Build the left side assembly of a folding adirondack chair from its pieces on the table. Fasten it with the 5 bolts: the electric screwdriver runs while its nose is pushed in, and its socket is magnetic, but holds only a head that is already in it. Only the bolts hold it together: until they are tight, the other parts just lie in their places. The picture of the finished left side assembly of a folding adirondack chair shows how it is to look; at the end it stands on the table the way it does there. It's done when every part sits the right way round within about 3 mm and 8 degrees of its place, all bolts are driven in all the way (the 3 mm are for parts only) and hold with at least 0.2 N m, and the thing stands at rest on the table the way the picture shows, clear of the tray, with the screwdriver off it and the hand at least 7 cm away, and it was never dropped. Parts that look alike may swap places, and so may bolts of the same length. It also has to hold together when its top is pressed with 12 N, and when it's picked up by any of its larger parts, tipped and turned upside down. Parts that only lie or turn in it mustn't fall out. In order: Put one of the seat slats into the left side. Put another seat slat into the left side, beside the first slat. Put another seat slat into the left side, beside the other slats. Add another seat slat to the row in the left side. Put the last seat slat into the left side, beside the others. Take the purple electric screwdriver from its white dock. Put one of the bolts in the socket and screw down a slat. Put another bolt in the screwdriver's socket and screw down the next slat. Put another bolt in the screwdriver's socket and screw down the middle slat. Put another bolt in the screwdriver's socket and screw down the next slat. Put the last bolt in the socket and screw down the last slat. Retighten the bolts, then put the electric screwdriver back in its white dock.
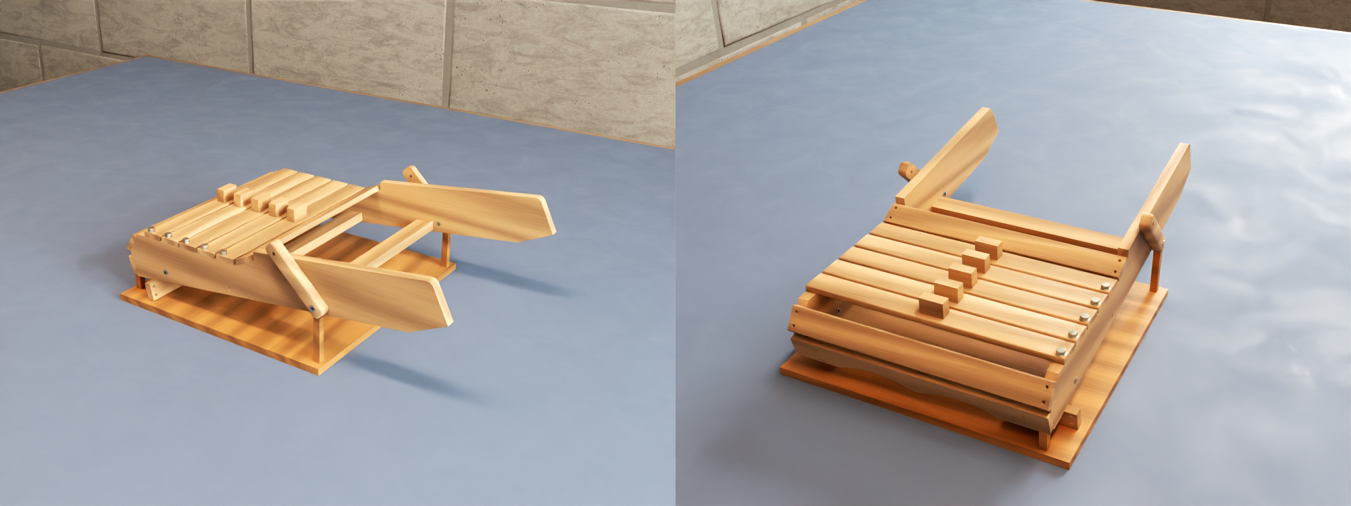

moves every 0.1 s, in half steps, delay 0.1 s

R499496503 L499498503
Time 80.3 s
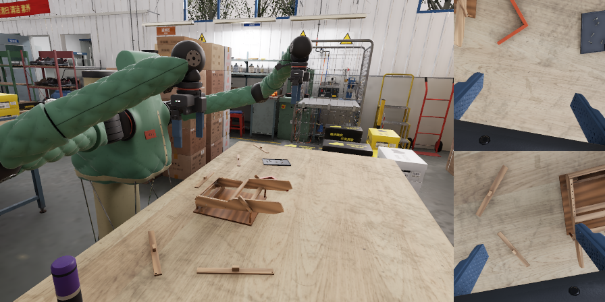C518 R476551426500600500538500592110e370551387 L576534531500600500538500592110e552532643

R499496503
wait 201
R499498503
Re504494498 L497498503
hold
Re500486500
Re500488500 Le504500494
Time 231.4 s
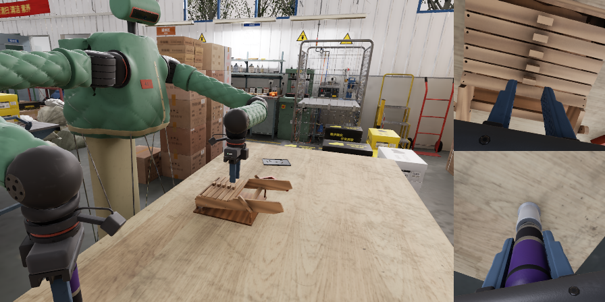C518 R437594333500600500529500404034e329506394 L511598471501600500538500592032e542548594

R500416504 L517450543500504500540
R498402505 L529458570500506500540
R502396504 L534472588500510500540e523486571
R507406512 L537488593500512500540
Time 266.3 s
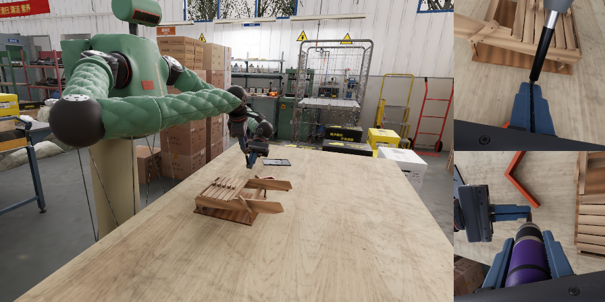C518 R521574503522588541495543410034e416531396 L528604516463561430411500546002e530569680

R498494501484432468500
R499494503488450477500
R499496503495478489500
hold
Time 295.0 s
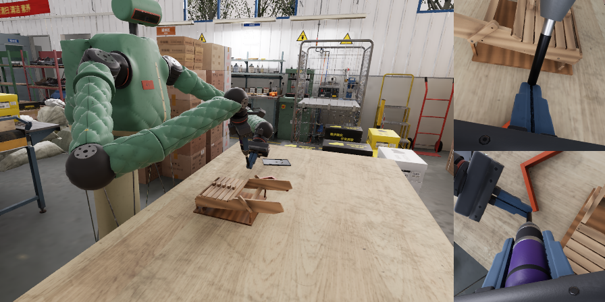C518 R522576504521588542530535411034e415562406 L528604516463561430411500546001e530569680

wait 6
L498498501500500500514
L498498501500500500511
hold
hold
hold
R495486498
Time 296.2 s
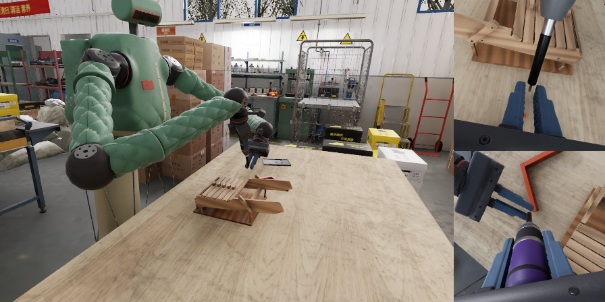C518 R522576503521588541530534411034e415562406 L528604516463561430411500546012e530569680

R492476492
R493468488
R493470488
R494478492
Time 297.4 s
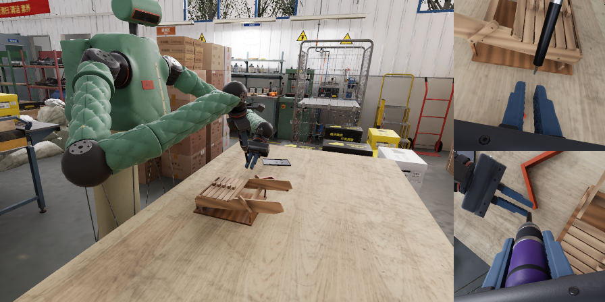C518 R520570501521588542530534411034e414559404 L528604516463561430411500546012e530569680

hold
hold
hold
hold
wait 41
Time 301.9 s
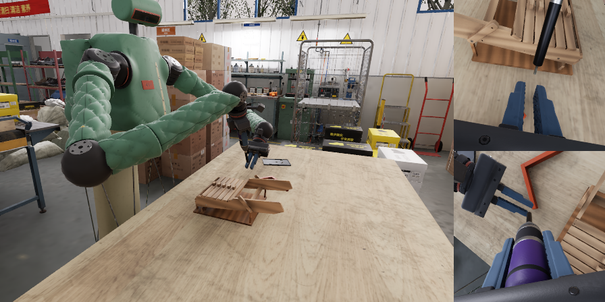C518 R520570501521588542530534411034e414559404 L528604516463561430411500546012e530569680

hold
hold
hold
hold
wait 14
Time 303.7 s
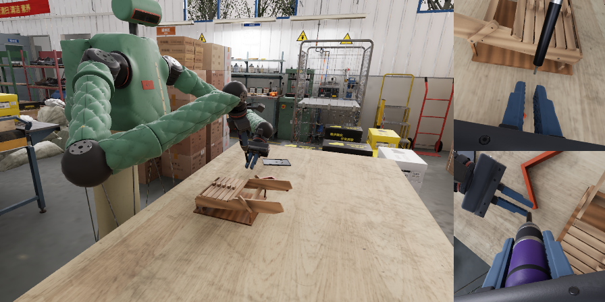C518 R520570501521588542530534411034e414559404 L528604516463561430411500546012e530569680

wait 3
R497492499 L500496504499500498496
R490482493498500501500 L507494516500502496500
R482472484496500502500 L519494533501504493500
R468468466493500503500 L532496553503512483500
R452472451487500506500 L541502567503520472500
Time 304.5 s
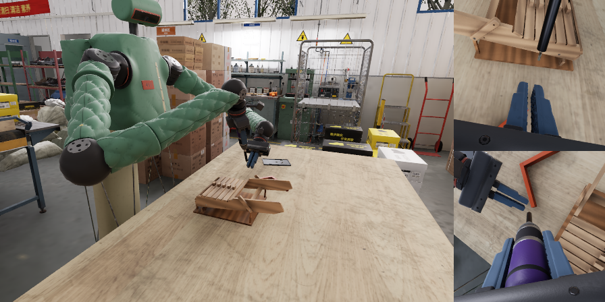C518 R519568499521589540530533411034e413557403 L530603519464562431412502547006e530568682

R444478442484500507500 L549504577505530461500
R442482438483500510500 L552508582508536455500
R444486437481500511500 L552510582509542452500e509456526
R444488437479500512500 L554512583511548451500
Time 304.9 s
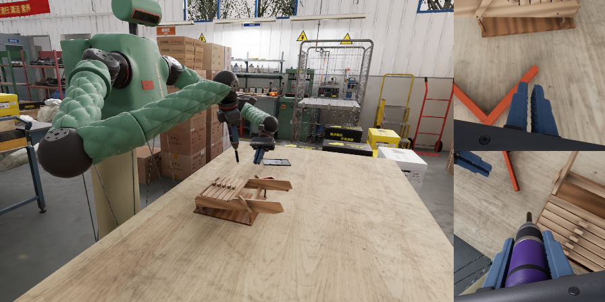C518 R508564488517594531528526408034e404549397 L540605534469573440426520564006e530561691

R442490438477500512500 L554510583514552452500
R443492440477500512500 L553510581517554455500
R442496438479500512500 L552510582518558457500
R443500440481500511500 L551508580517558460500e509462509
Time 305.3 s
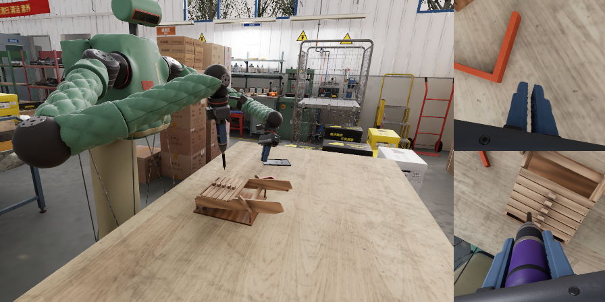C518 R496563473508599514527512404034e393540392 L553608553478589459469533589006e531550698

R445508441483500510500 L552510582519560463500
R450514446484500509500 L553510581522560466500
R458522455490500507500 L554514583525558472500
R468526466493500503500 L554514583524556474500
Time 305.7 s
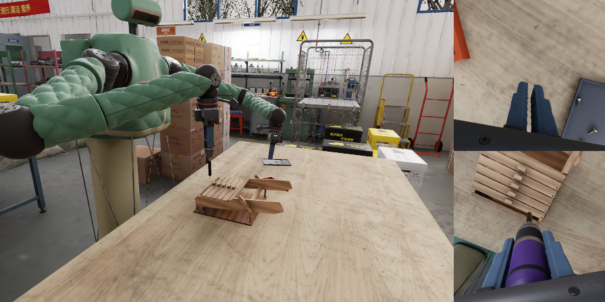C518 R485565461501600503526502404034e381536390 L564610570489597479516522596006e531542701

R480526480 L553518581522552480500e503476507
R491520495 L548522575520544485500
L540524561515532489500
R499500503 L529530546512524493500
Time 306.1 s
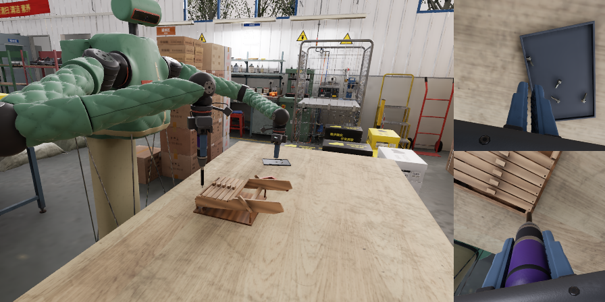C518 R482571457500600500526500403034e377536390 L574615586498600496550505586006e531538705

L517528528
L505522511
L502512504
L500502500500500500500
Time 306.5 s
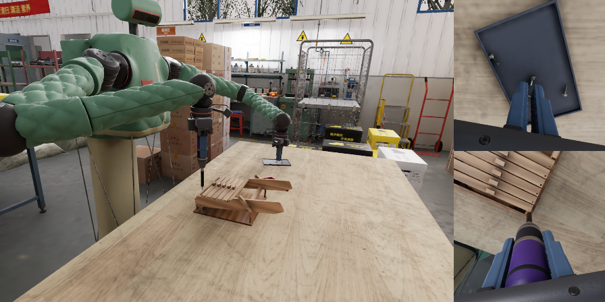C518 R482571458500600500526500403034e377536390 L577620590500600500557500582006e530539705

hold
L498496501
hold
hold
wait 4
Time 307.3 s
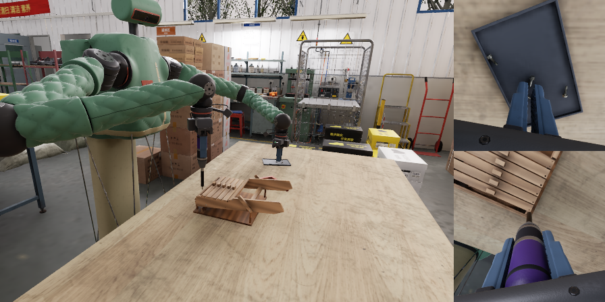C518 R482571458500600500526500403034e377536390 L578621590500600500557500582006e530539705

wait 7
L498498501
L498504501500502500500
L498508501
L498510501499502498500
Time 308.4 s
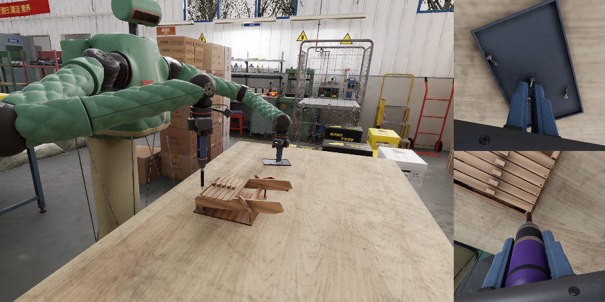C518 R482571458500600500526500403034e377536390 L578622590499600500557500582006e530540705

L498508501
L499506503
L499504503
L498502501
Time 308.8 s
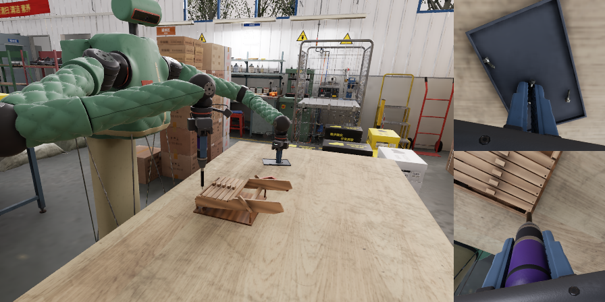C518 R482571458500600501526500403034e377536390 L578624590500600500558500582006e530540705

L498502501
hold
L498504501500500500494
hold
hold
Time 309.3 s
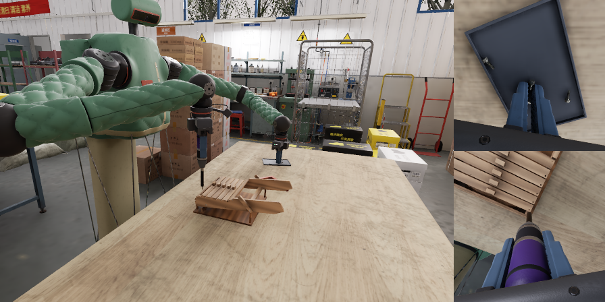C518 R482571458500600501526500403034e377536390 L578624590500600500558500582006e530541705

hold
L499500503
L499488503
L499474503
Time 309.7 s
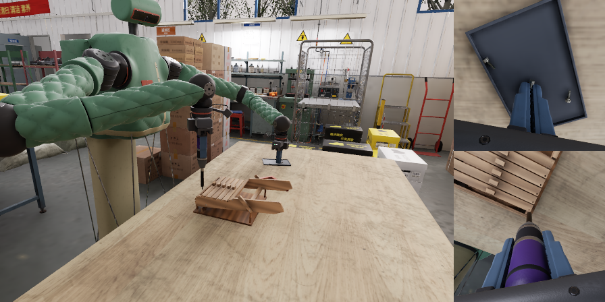C518 R482571457500600501526500403034e377536390 L578624590500600500558500582002e530541704

L498462501
L498460501e510484493
L498472501
hold
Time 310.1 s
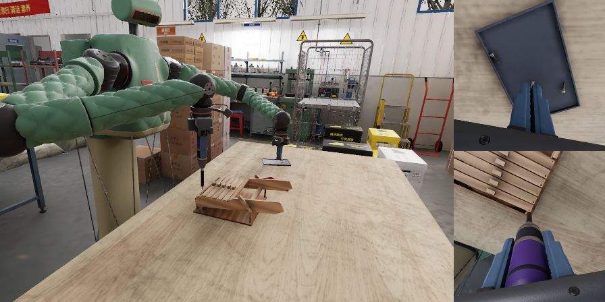C518 R482571458500600500526500403034e377536390 L578617590500600500558500582002e530538705

hold
hold
hold
hold
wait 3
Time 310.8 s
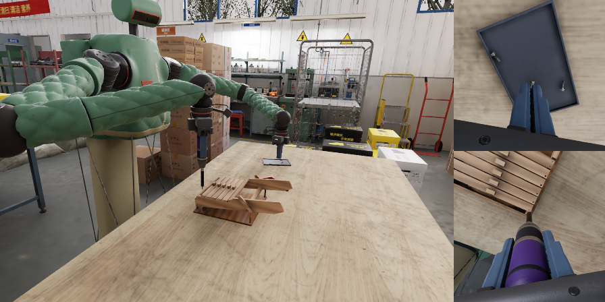C518 R482571458500600500526500403034e377536390 L578617590500600500558500582002e531537706

hold
hold
hold
hold
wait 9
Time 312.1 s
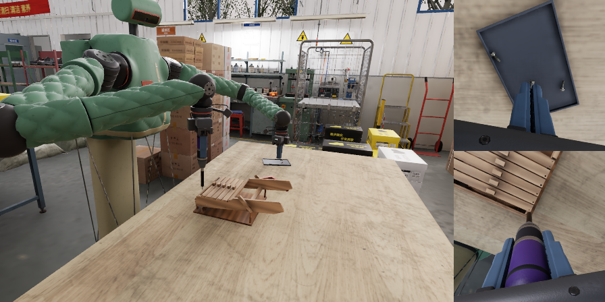C518 R482571458500600500526500403034e377536390 L578617590500600500558500582002e531537706

hold
R499502503498500501500
R499508503
R499512503
R499510503
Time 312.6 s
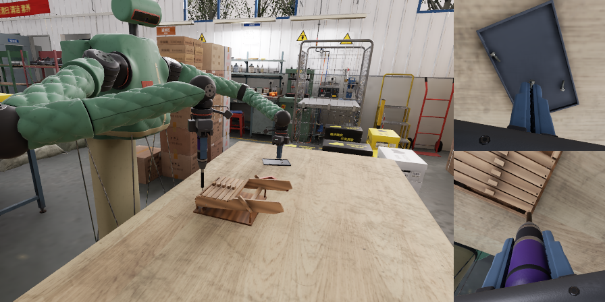C518 R482573458500600500526500403034e378537390 L578617590500600500558500582002e531537706

R498510501
R498508501
R498506501
R496504502
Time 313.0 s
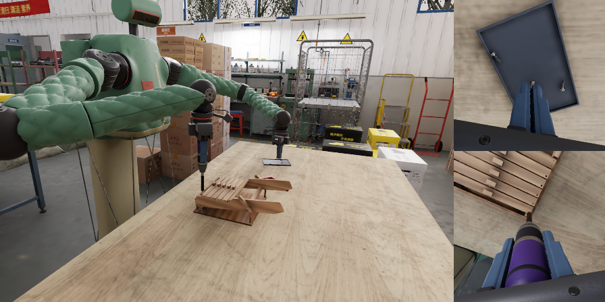C518 R482576458500600500526500403034e377538390 L578617590500600500558500582002e531537706

R496502502
R496500502
hold
R498498501
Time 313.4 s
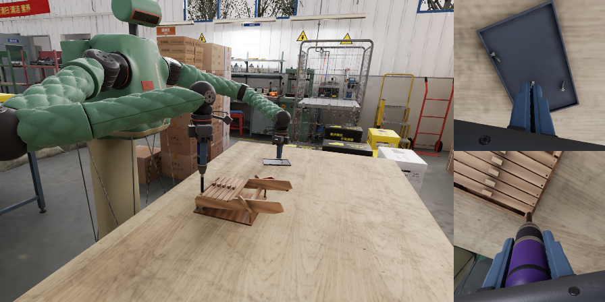C518 R482577458500600500526500403034e377538390 L578617590500600500558500582002e531537706

hold
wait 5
R499498503
R499502503e507500501
R498504501
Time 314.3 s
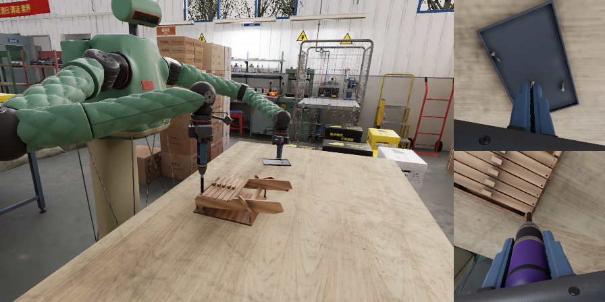C518 R482577458500600500526500403034e377538390 L578617590500600500558500582002e531537706

R498504501
R498506501
R499506503
hold
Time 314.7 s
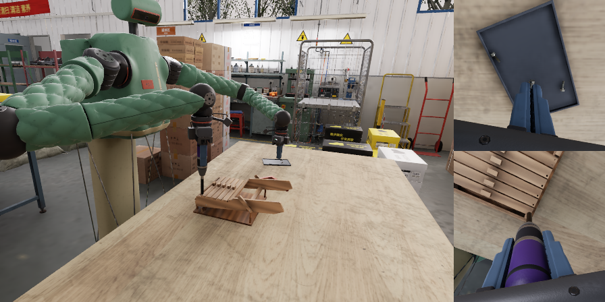C518 R482579458500600500526500403034e376538390 L578617590500600500558500582002e531537705

R499506503
hold
hold
hold
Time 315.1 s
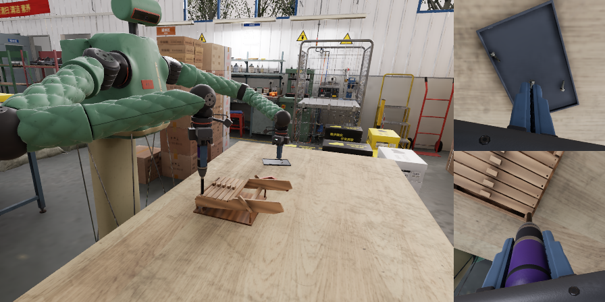C518 R482579458500600499526499403034e377538390 L578617590500600500558500582002e531537705

hold
hold
hold
hold
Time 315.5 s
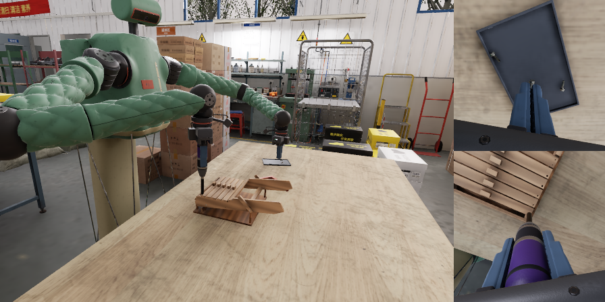C518 R482579458500600499526499403034e377538391 L578617590500600500558500582002e531537705

R498504501
hold
hold
hold
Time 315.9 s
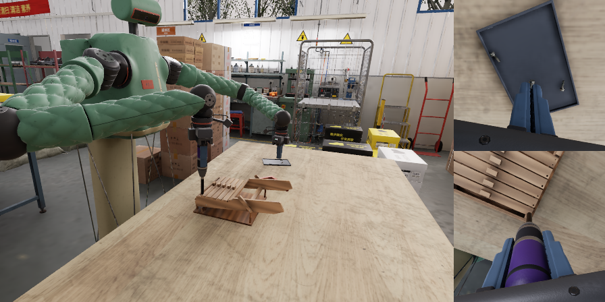C518 R482579458500600499526500403034e377538390 L578617590500600500558500582002e531537705

hold
hold
hold
R498504501
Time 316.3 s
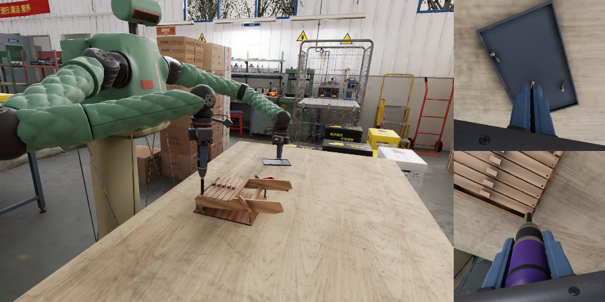C518 R482579458500600499526500403034e377538390 L578617590500600500558500582002e531537705

hold
hold
hold
hold
